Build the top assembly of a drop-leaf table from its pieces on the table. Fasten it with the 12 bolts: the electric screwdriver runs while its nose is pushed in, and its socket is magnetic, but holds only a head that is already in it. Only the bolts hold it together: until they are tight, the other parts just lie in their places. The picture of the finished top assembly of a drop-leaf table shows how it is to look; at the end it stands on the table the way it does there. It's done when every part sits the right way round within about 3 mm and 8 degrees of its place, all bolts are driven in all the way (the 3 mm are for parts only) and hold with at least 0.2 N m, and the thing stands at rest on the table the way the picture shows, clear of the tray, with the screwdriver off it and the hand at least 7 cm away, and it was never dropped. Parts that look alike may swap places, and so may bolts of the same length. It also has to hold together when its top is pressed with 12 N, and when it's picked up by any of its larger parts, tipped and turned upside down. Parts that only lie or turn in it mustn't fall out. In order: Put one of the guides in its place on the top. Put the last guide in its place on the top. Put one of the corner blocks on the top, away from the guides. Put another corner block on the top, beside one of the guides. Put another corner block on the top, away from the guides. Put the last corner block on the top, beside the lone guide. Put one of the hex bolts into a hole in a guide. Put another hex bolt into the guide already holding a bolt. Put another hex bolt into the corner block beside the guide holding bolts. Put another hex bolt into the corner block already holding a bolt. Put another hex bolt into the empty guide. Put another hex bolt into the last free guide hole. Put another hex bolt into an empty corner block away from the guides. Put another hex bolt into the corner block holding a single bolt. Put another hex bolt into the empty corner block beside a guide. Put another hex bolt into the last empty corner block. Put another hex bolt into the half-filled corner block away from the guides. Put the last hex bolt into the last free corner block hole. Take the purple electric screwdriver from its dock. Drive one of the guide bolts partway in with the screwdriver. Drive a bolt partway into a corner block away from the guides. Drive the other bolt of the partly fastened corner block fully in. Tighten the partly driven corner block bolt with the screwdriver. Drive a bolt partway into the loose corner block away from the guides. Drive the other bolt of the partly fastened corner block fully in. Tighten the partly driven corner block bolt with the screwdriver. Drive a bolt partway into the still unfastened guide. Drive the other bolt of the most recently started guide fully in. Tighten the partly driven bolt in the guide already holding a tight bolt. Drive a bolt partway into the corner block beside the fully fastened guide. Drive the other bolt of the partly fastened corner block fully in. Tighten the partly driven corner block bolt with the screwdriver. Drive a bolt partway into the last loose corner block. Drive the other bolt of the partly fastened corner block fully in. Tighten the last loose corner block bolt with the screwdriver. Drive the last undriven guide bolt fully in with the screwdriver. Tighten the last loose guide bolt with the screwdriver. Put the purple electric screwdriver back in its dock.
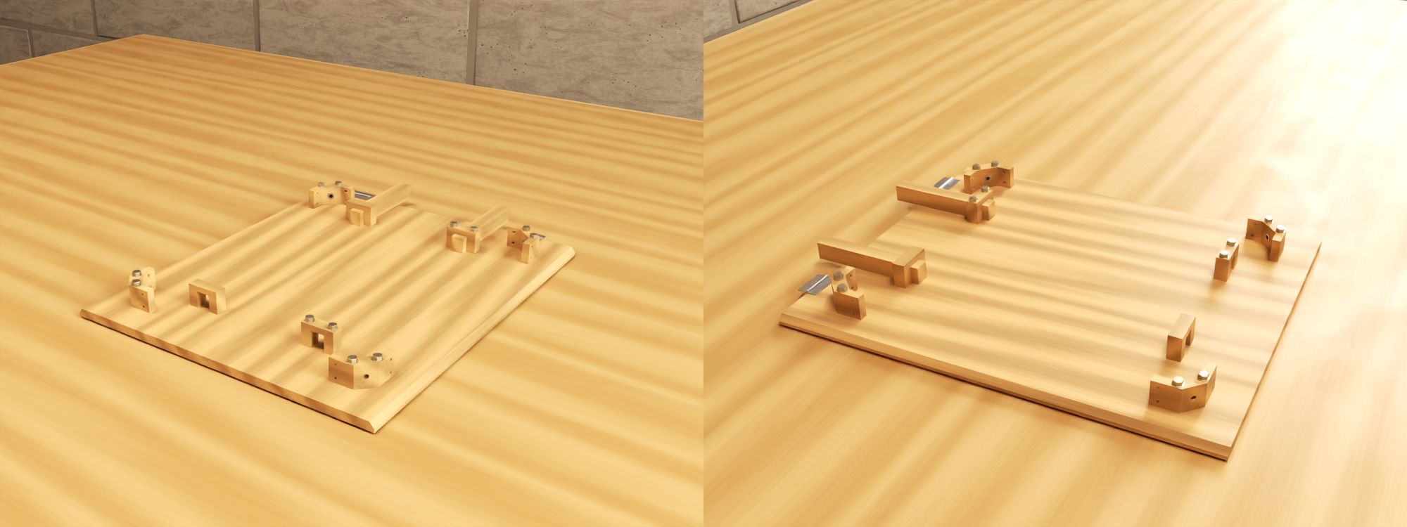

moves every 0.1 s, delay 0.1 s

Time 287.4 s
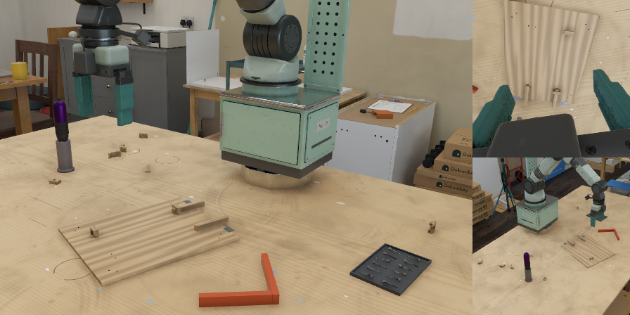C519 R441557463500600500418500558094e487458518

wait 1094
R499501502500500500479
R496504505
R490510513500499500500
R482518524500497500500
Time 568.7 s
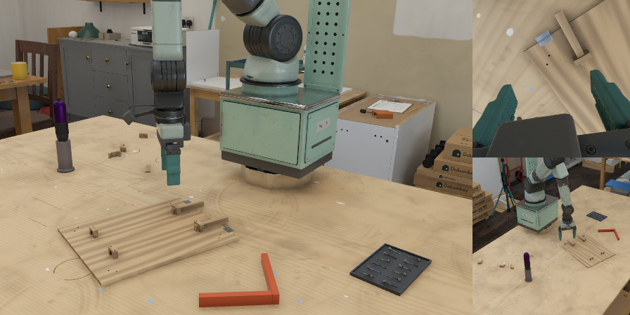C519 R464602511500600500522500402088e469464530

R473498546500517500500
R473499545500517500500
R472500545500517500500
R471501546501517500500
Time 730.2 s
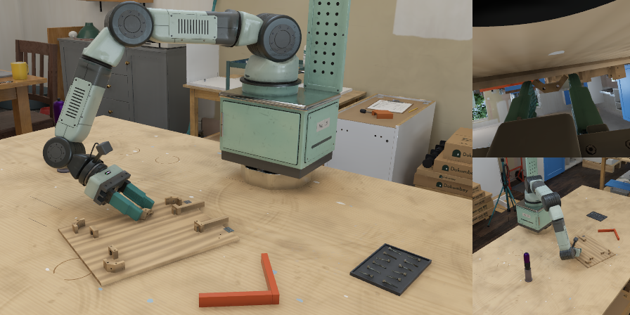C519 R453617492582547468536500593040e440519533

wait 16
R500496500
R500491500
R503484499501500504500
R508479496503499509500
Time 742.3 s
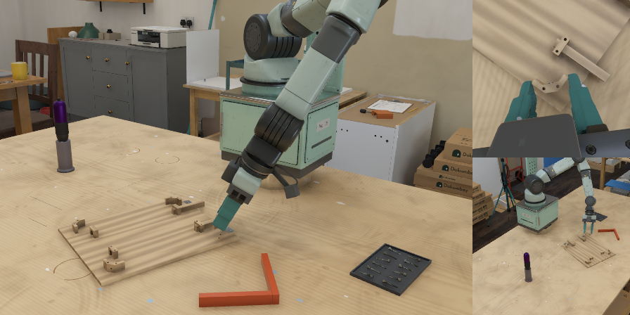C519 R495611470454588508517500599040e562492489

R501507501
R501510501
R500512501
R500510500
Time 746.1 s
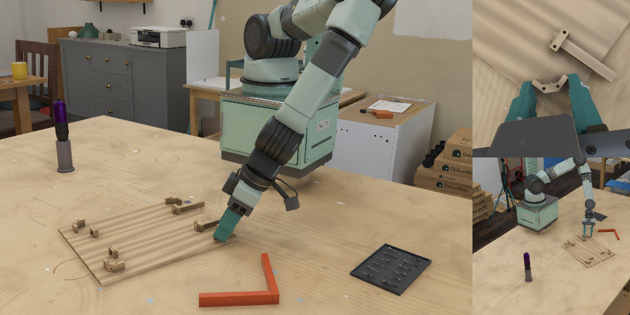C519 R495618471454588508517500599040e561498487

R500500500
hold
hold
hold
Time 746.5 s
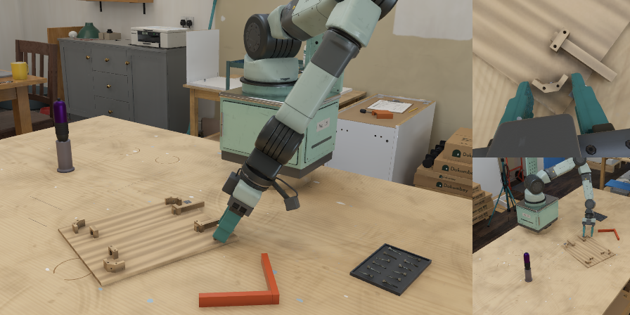C519 R495618470454588508517500599047e562497487

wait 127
R500498500
R500490500
R501481499500500500540
R507474497500500498540
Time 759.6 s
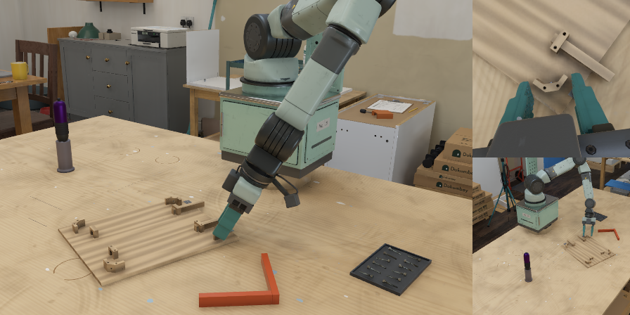C519 R495615470454588508517500599047e562496487

R515472495499500495540
R529473490498500490538
R539478486498500486500
R546483483498500483500
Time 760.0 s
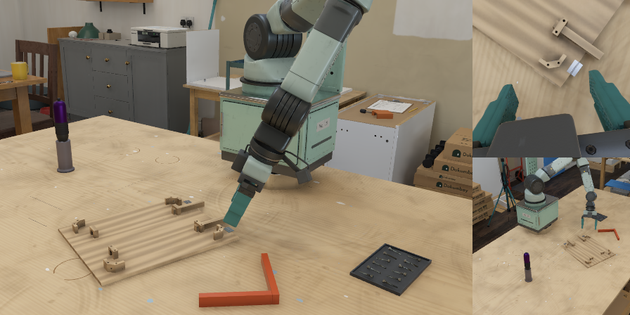C519 R504604467463593506517500599087e561484493

R548488482497500482500
R550491481497500482500
R550493482497500482500
R551495482497500481500
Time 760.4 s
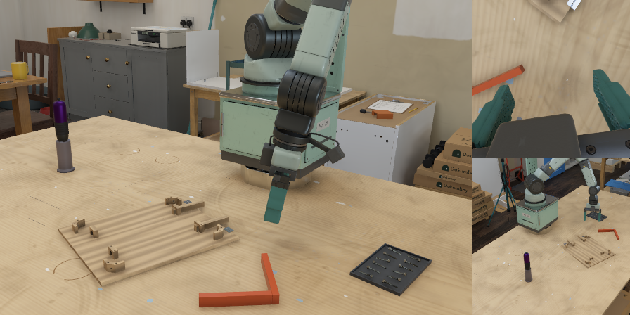C519 R523600460486599502517500599094e553473497

R550496482497500481500
R550498481497500482500
R551499480497500482500e483503493
R550500481497501482500
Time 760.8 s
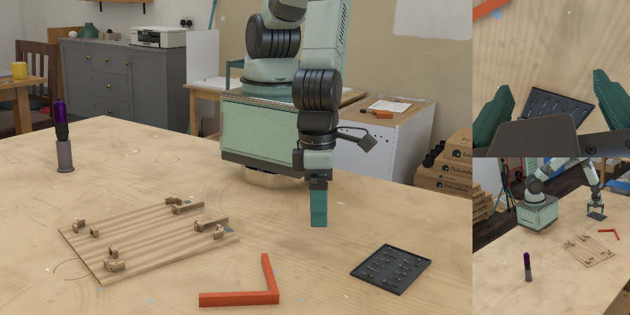C519 R544598452512599498517500599094e544470496

R550500481497500481500
R550500482497500482500
R548500483497500482500
R540500486498500485500
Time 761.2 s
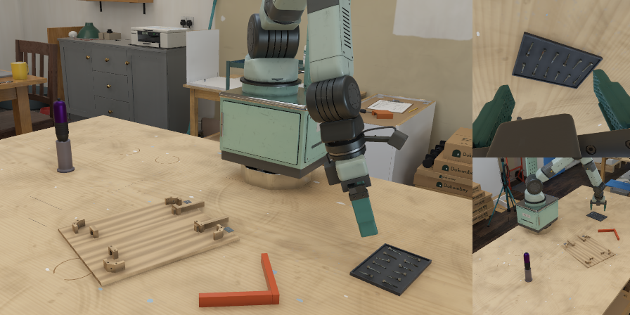C519 R564598445536593494517500599094e537473492

R530501489498500489500
R520501493499500493500
R511501496499501496500
R504500498
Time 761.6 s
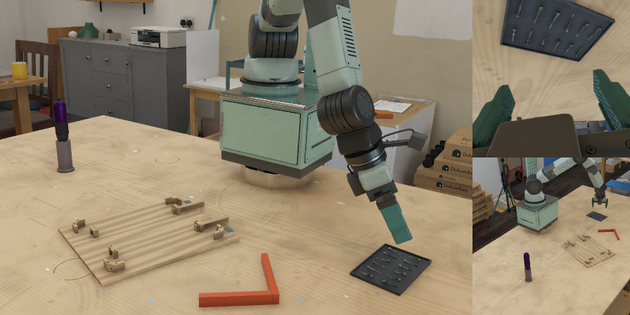C519 R575598440548587492517500599094e533478488

R502501500500500499500
R500501500
hold
hold
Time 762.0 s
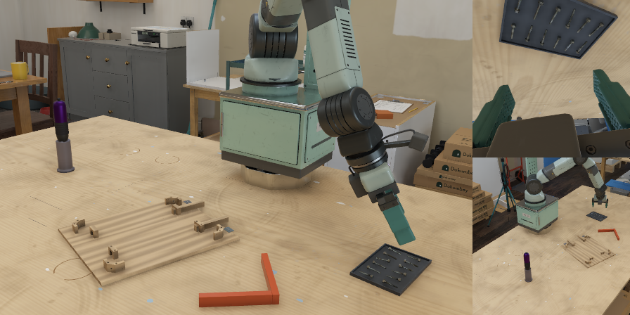C519 R576598440549587492517500599094e532479488

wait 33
R498499501
R497499502
hold
hold
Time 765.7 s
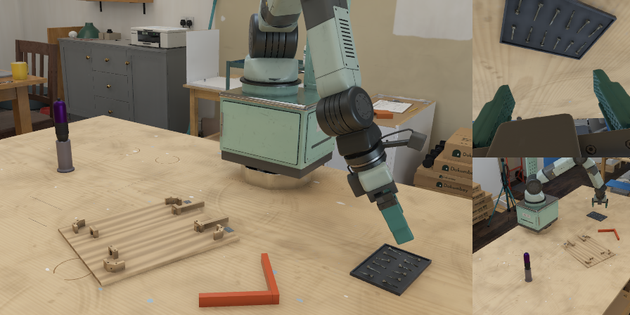C519 R575598441549587492517500599094e532479488

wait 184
R500500500500500500460
R500501500500501502460
R499503499501503505460
R499505499502506509460
R499506498503508512460
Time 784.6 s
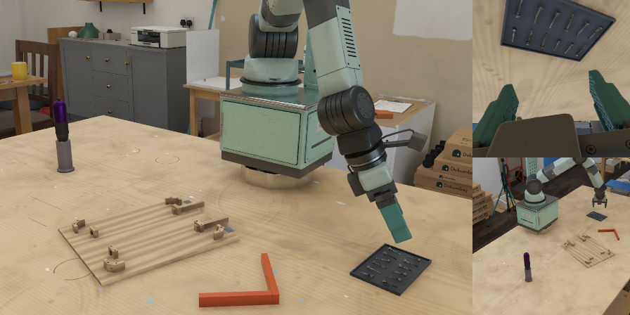C519 R575598441546588491518500598077e534478488

R499508497504509515460
R499509497504509516464
R499509497505510517500
R498510496507512518500
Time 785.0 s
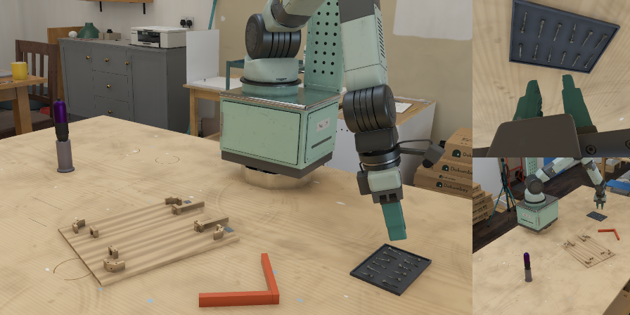C519 R575601440528596492530499595020e552479492

R499511496509513520500
R498511496509513521500
R499510496509513520500
R500511497510513519500
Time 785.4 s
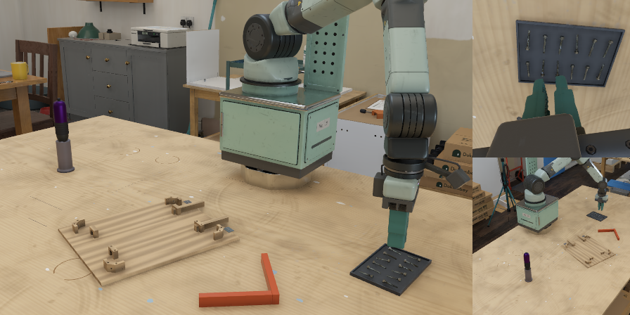C519 R574605438501600501547499588012e574490497

R499510497511512517500
R499510496511511515500
R499509495510510513500
R500508496509509512500
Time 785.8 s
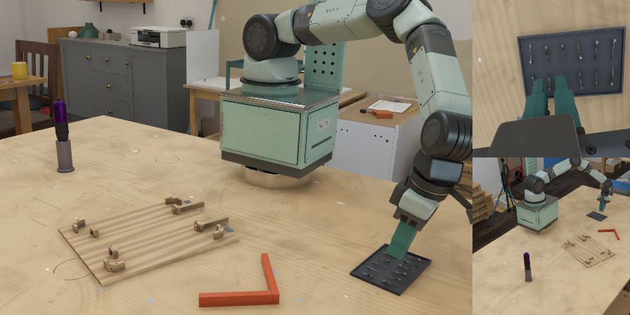C519 R574609436478596518561500579012e581509495

R500507497508508510500
R499506498507506507500
R499504499504503504500
hold
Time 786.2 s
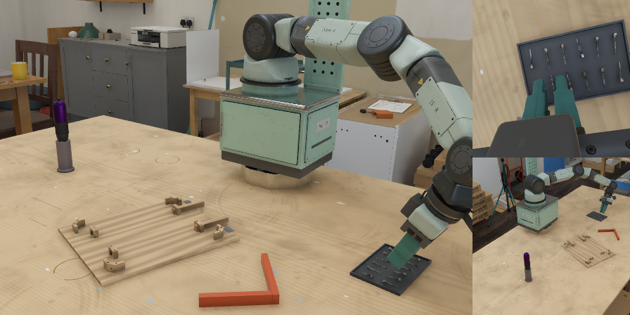C519 R574612435467589532570500572012e576527489

R501500500500500500500
hold
hold
hold
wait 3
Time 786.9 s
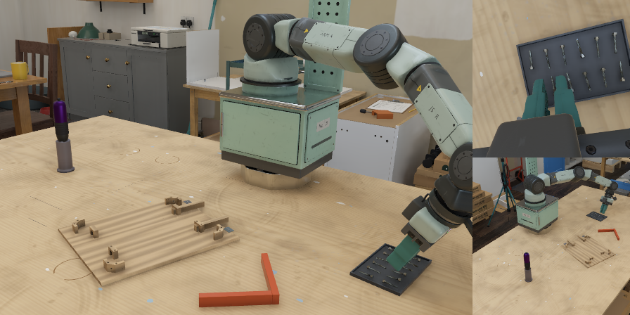C519 R574612435466588533570500571012e575529489

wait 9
R500502500
R501506500500499500500
R501511500500498500500
R500514500500497500500
R499512499
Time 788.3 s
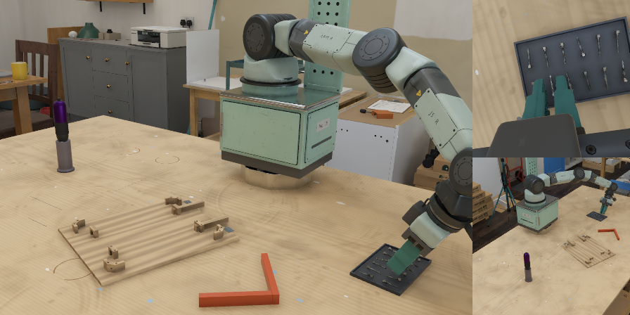C519 R574615435466588533569500572012e575531488

R500508499
R500505500
hold
R500501500
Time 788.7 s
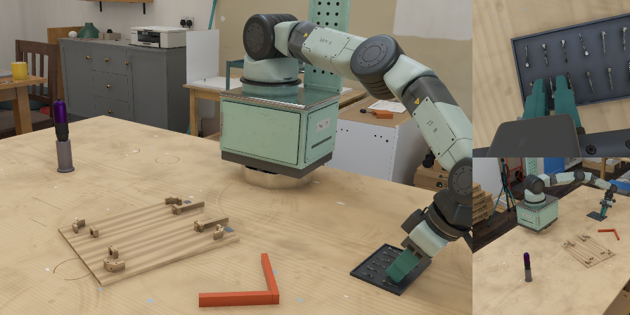C519 R574619435465588532568500573012e574534488

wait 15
R500501500
hold
R500502500
hold
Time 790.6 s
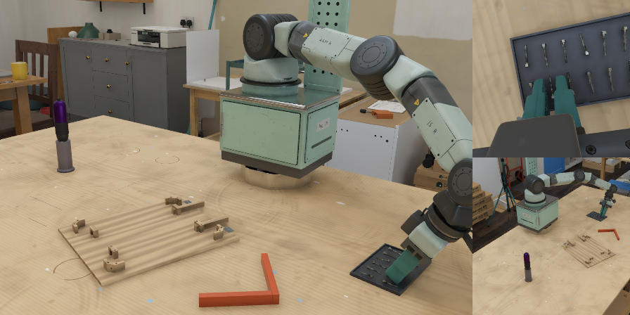C519 R574619435465588532568500573012e574535488

hold
R500501500
R500502500
hold
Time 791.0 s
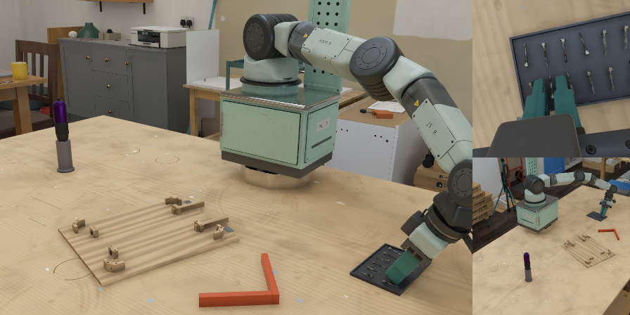C519 R574619435465588532568500573012e574535488

R499502500
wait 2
R500501500500499500487
hold
R500501500500500500500
hold
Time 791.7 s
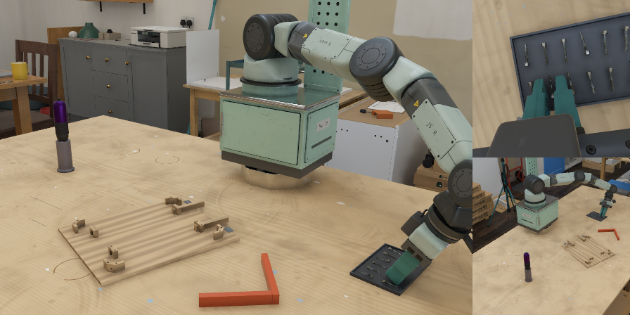C519 R574619435465588532568500574007e574535488

hold
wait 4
Re495495497
hold
hold
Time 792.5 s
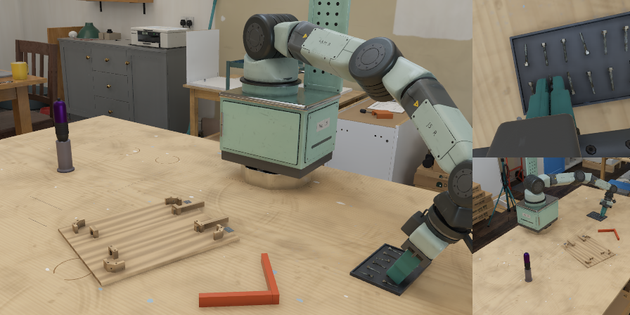C519 R574619435465588532568500573006e573535488

hold
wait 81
R500499501
R500493501
R498484501
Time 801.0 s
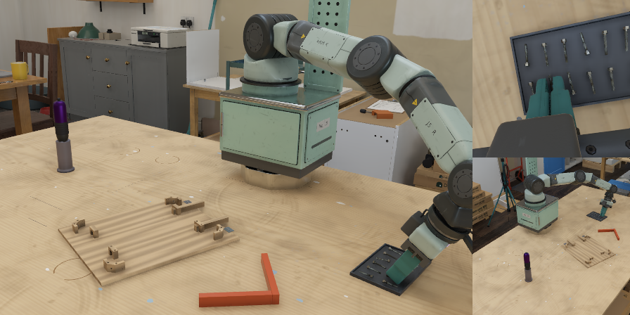C519 R574619435465588532568500573006e572534487

R492475503498500498500
R485471507496500495500
R477472512493501492500
R470477516491502490500
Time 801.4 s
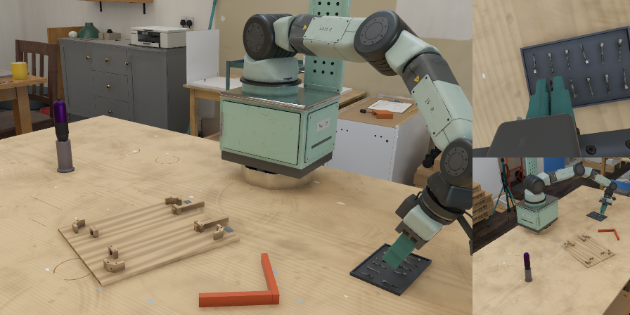C519 R571611436468590530568500573006e576519489

R465483518489502488500
R461487520488502488500
R459490521488502488500
R459491522488501487500
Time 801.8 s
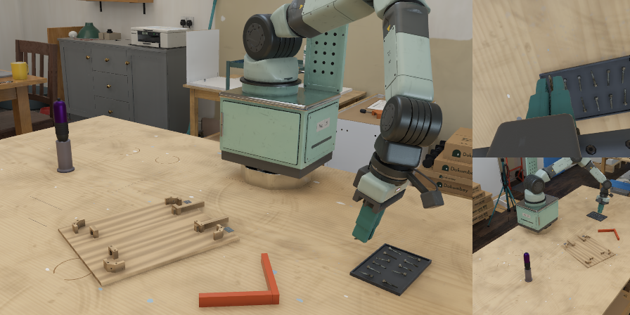C519 R557603443484598516570500572006e571491495

R457493521488502487500
R459495520488502488500
R462497519489502489500
R467498517490501490500
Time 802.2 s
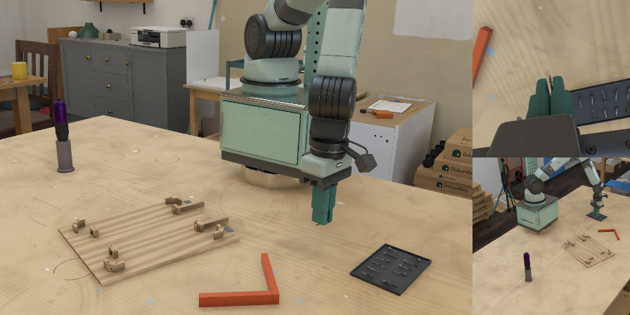C519 R540601452502600498571500570006e550473496

R471498515491501491500
R473498513492501492500
R473499513493501492500
R475499512493501492500
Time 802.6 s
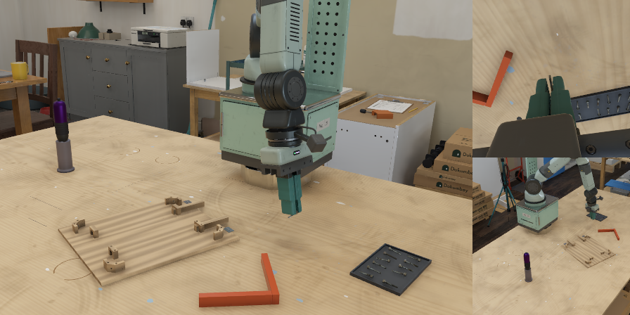C519 R528600459515598485572500569006e518466497

R476499512493501492500
R475500512492501492500
R471500514491502491500
R467500516490502490500
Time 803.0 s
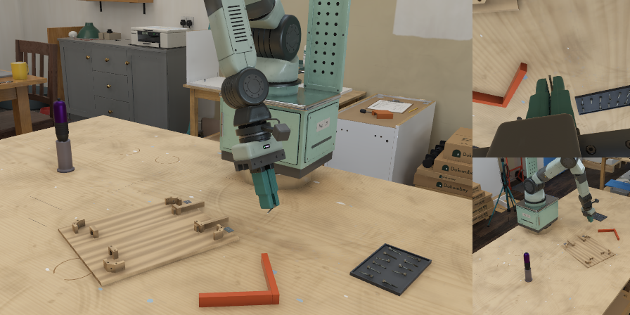C519 R518600464525594475573499568006e484470507

R464501517488502489500
R461502519487502488500
R457503521486502488500
R458504521486502488500
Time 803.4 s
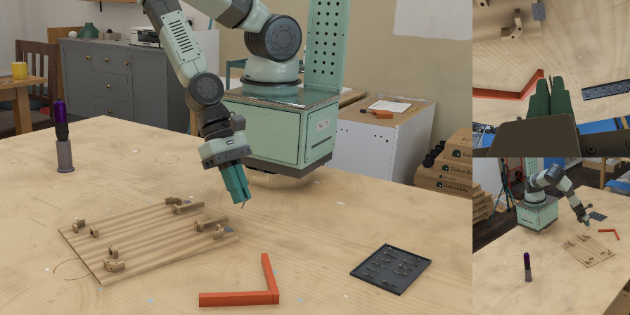C519 R504600471537583459575499566006e451485532

R458506521487502488500
R459508522487502488500
R466510519488502490500
R472512515490502491500
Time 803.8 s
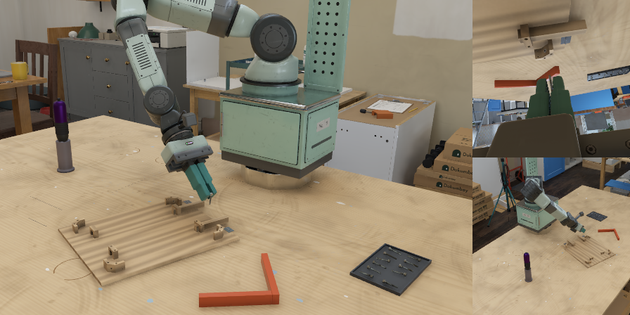C519 R487602480548567444576500565006e437503564

R482512510493501494500
R490510505496500496500
R496507502
hold
